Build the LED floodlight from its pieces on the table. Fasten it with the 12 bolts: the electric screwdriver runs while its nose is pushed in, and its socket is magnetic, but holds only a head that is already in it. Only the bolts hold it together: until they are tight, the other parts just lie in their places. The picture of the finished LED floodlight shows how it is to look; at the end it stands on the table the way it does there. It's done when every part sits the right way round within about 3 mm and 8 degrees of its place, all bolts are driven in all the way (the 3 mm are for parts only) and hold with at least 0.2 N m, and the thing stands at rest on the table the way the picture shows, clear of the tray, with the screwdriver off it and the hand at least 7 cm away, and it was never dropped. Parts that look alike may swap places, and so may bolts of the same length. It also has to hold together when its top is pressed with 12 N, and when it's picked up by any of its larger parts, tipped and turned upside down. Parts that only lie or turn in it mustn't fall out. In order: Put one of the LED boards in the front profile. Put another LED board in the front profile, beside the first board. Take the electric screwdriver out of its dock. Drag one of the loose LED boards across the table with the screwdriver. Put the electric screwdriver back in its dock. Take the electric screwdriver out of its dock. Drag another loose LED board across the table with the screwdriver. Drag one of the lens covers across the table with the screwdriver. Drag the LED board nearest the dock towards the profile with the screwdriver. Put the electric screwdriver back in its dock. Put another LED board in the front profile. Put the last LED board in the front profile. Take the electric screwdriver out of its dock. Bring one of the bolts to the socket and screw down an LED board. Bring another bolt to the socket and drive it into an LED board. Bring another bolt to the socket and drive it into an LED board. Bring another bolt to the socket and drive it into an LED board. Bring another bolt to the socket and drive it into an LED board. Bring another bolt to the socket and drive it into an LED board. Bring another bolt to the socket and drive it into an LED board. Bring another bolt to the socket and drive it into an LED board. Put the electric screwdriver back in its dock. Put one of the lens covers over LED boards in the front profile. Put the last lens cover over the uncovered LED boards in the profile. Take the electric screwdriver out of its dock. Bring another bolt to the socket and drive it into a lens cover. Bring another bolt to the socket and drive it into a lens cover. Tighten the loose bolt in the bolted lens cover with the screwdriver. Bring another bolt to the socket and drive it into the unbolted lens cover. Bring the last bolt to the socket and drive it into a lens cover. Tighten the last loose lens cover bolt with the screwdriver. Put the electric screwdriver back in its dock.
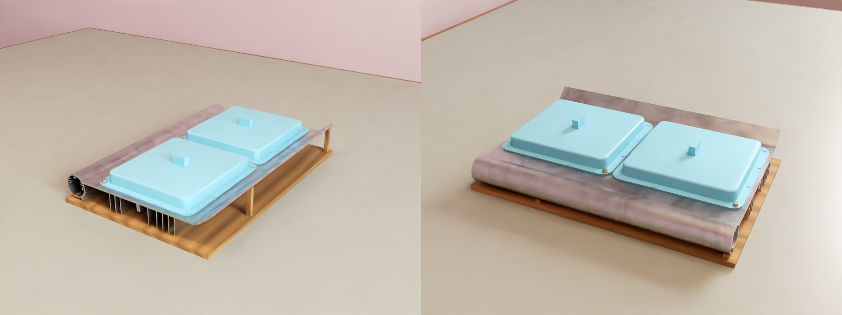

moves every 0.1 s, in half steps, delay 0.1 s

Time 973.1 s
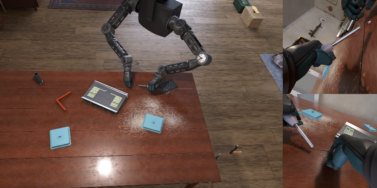C553 R509851530527596494480500402004t518533607i518561608m507544574r490540566e452792634 L551843504495573432570551550000t536437603i519465572m506466571r491469565e640763531

hold
hold
hold
hold
hold
hold
hold
hold
Lm500487487
hold
hold
hold
hold
hold
hold
hold
hold
hold
hold
hold
Lm501487487
hold
hold
hold
hold
Lm500487487
hold
hold
Lm499487487
hold
hold
hold
hold
hold
hold
hold
hold
hold
Li502490487
hold
hold
hold
hold
hold
hold
Lm500488487
Li502490486
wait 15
Lm501488487
hold
hold
hold
hold
Lm500488487
hold
hold
Lm499488487
hold
hold
Li501490486
hold
hold
hold
hold
hold
Li502490486
hold
hold
hold
hold
hold
hold
Lm500488487
hold
L507494496
L523484488
L540472481
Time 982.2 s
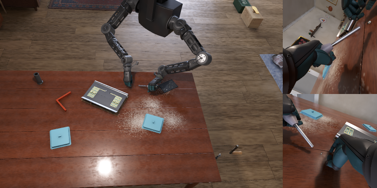C553 R509851530527596494480500402004t518533607i518561608m507544574r490540566e452792634 L552842503495573432570551550000t536437603i520465572m505466571r491469565e643761532

L550466475
L551466472
L546470475
L535478481
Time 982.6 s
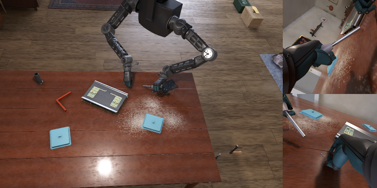C553 R509851530527596494480500402004t518533607i518561608m507544574r490540566e452792634 L561837499495573432570551550000t536437603i520465572m505466571r491469565e652756538

L519488492
hold
hold
hold
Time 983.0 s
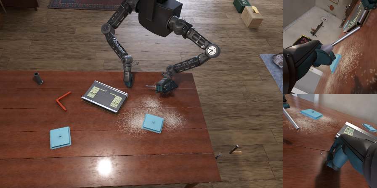C553 R509851530527596494480500402004t518533607i518561608m507544574r490540566e452792634 L566834496495573432570551550000t536437603i520465572m505466571r491469565e656753542

Lm501488487
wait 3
R500490500501496502500
R500476500504494503500 Lm500488487
R498474496512476505500
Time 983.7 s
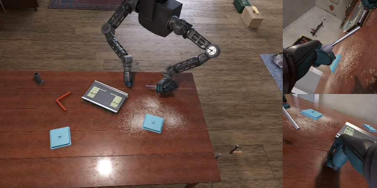C553 R509850530527596495481500402004t518533607i518561608m507544574r490540566e452792634 L566834496495573432570551550000t536437603i520465572m506466571r491469565e656753542

R496484493521452509500
R500492487518436508500 L499498498m499488487
R508496485512430501500
R514500483502430492500e531484461
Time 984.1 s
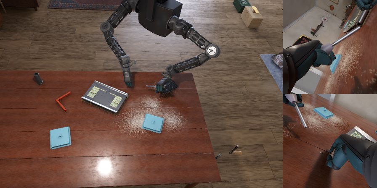C553 R508846530520597513511511401004t518533607i518561608m507544574r490540566e452783626 L565834496495573432570551550000t536437603i520465572m506466571r491469565e656753542

R517504477491432484500
R516510475486444483500
R514520483487464489500
R509522491492482493500
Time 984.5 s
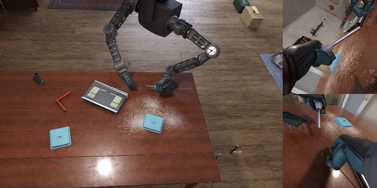C553 R512848525521596519559503419004t518533607i518561608m507544574r490540566e463785618 L565834496495573432570551550000t536437603i520465572m505466571r491469565e656753541

R503514496496494497500
Li502491485
hold
hold
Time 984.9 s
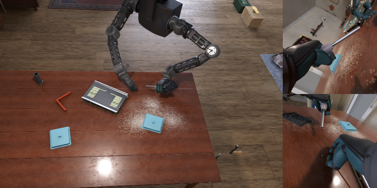C553 R513850524522596517563500422004t518533607i518561608m507544574r490540566e465786618 L565834496495573432570551550000t536437603i520465572m505466571r491469565e656753542

hold
hold
Lm500487487
hold
hold
Li502490486
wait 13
R504502503
R514508513 Lm501487487
R519516519
